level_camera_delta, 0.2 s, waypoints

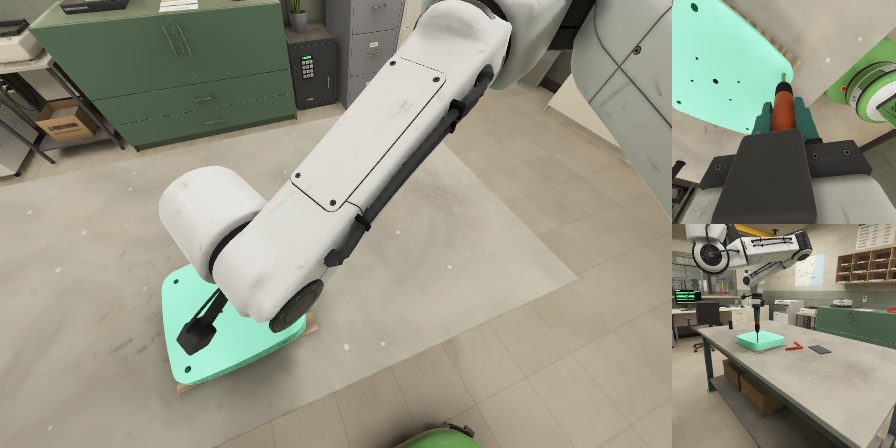R -96 385 109, 0 100 -1, 94 0 -35, 30. Base. Head -20 56. Camera 1369, 0 83 56, 100 0 0

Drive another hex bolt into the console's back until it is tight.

R500501499500500500471
